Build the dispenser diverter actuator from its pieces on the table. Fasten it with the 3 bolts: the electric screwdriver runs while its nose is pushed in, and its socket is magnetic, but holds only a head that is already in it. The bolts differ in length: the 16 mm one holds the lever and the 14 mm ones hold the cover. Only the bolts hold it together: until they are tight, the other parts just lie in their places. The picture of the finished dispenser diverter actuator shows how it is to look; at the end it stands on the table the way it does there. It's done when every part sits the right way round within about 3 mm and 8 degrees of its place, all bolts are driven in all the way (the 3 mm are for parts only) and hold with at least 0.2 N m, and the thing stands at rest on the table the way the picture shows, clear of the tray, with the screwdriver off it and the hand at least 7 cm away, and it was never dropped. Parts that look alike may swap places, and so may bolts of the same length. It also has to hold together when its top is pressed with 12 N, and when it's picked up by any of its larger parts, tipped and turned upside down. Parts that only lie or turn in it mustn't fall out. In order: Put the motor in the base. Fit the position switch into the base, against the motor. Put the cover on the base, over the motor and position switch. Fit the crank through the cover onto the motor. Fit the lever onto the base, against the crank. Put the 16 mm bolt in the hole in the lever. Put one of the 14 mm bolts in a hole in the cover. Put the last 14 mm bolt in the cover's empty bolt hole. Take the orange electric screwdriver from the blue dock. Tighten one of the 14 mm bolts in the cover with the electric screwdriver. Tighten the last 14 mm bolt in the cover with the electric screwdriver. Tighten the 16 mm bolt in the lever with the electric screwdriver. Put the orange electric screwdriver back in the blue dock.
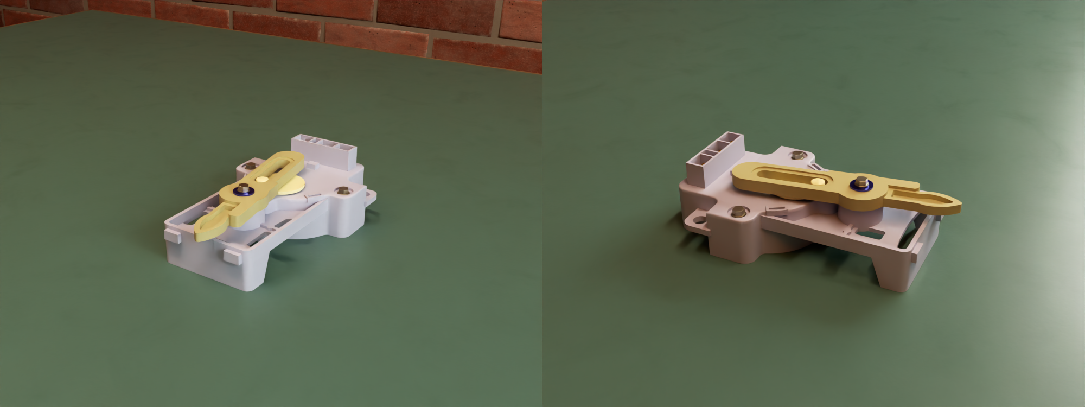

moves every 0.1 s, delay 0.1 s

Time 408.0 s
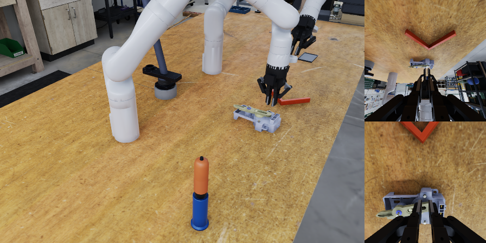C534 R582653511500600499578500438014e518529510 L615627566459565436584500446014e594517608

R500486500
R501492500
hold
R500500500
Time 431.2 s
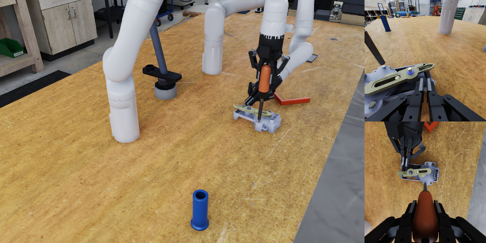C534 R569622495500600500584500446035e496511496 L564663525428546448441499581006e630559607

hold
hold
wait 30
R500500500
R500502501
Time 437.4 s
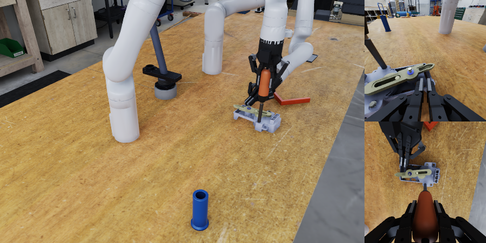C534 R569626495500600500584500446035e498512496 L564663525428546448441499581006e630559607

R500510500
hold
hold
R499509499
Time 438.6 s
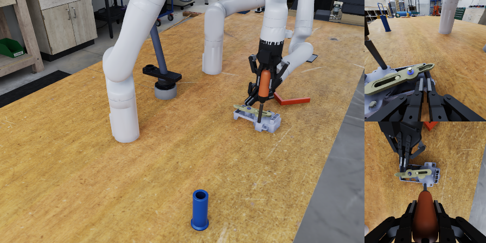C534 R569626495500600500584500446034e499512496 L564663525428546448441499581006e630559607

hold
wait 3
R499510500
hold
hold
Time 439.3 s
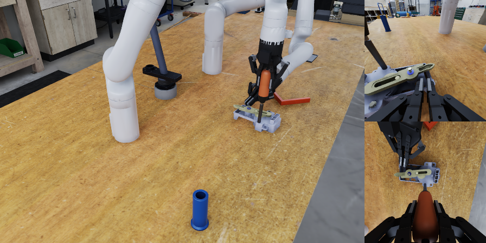C534 R569626495500600500584500446035e499512497 L564663525428546448441499581006e630559607

hold
hold
hold
hold
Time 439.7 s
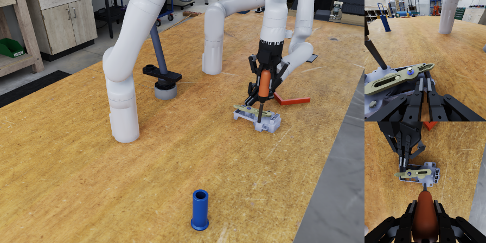C534 R569626495500600500584500446035e499512497 L564663525428546448441499581006e630559607

hold
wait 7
Re503503511
hold
hold
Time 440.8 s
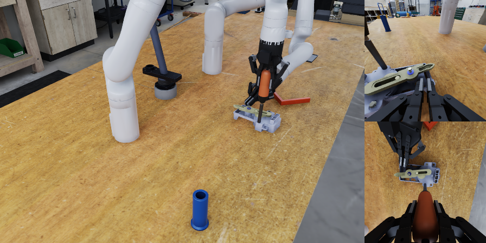C534 R569626495500600500584500446034e499513498 L564663525428546448441499581006e630559607

hold
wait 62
R499509500
R498508500
R498505500
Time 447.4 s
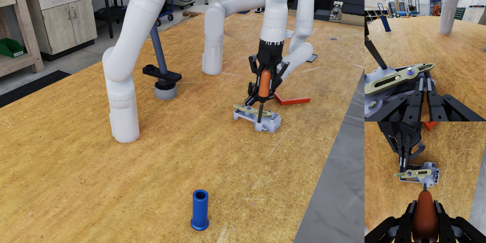C534 R569626495500600500584500446034e499513499 L564663525428546448441499581006e630559607

R498501500
R499494500
R500489500
R502483501
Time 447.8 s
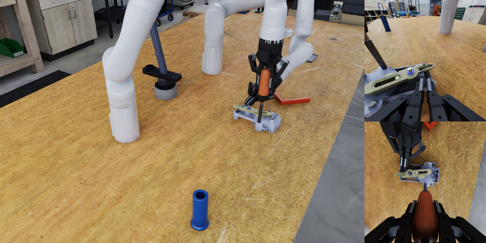C534 R569625495500600500584500446034e498512499 L564663525428546448441499581006e630559607

R504476504
R507480510
R511485514
R515491519
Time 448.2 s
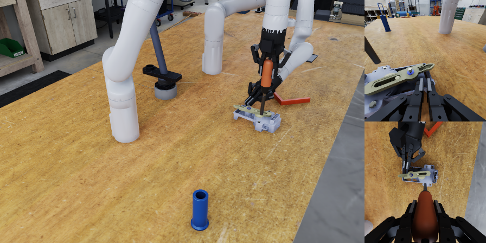C534 R571617498500600500584500446034e496511499 L564663525428546448441499581006e630559607

R518497523
R519501524
R518502521
R514505517
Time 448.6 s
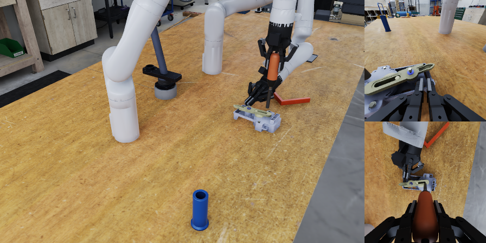C534 R579616507500600499584500446034e502515503 L564663525428546448441499581006e630559607

R510508514
R506511508
R503510503
R501509500
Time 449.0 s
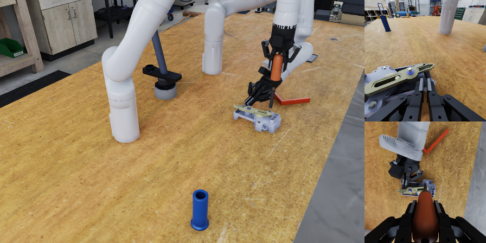C534 R583620512500600500584500446034e507519506 L564663525428546448441499581006e630559607

R500506500
R501502500
hold
hold
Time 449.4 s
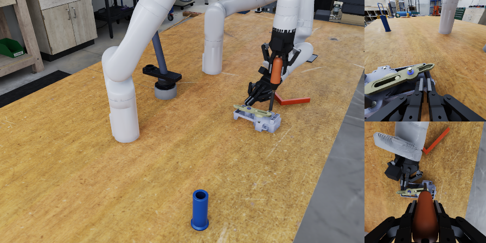C534 R583623512500600500584500446034e508520507 L564663525428546448441499581006e630559607

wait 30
R499499500
R498499501
hold
R499499502
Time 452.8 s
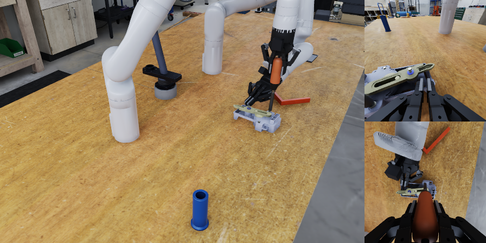C534 R583623512500600500584500446034e507520507 L564663525428546448441499581006e630559607

hold
R499499501
hold
hold
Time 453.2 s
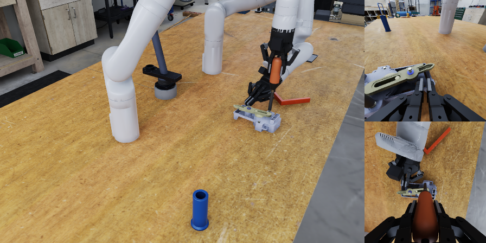C534 R582623512500600500584500446034e507520507 L564663525428546448441499581006e630559607

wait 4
R500501500
R500503500
R500506500
R500506500
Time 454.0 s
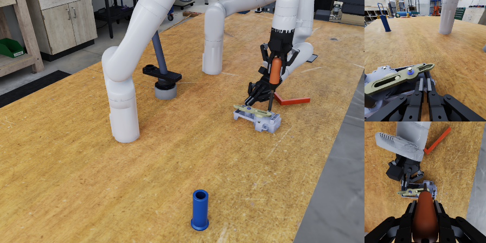C534 R582623512500600500584500446034e507520507 L564663525428546448441499581006e630559607

R500508500
R500508500
R500508500
R499510500
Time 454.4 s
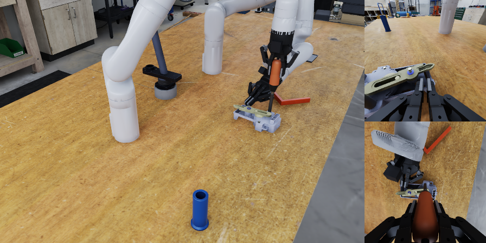C534 R582625512500600499584500446034e508520507 L564663525428546448441499581006e630559607

hold
R499509500
R499510500
R499510500
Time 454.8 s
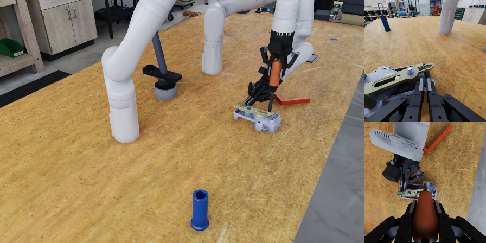C534 R582625512500600499584500446034e508520507 L564663525428546448441499581006e630559607

R499511500
hold
hold
R499511500
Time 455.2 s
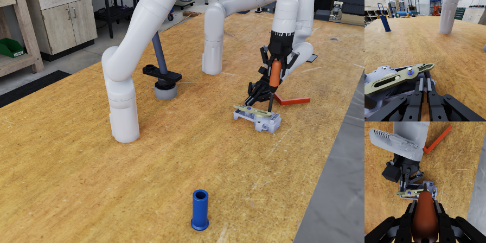C534 R583625512500600499584500446034e508520507 L564663525428546448441499581006e630559607

hold
hold
hold
R499511500
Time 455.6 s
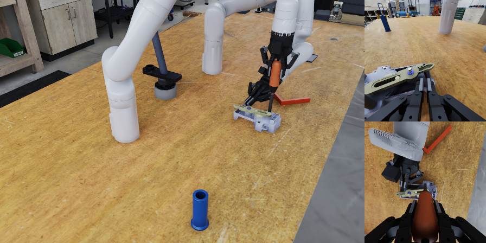C534 R583626512500600499584500446034e508521507 L564663525428546448441499581006e630559607

hold
hold
hold
hold
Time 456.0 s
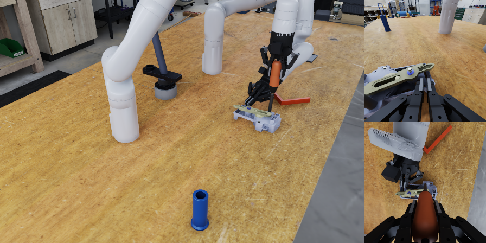C534 R583626512500600499584500446034e508521507 L564663525428546448441499581006e630559607

hold
hold
R499511500
hold
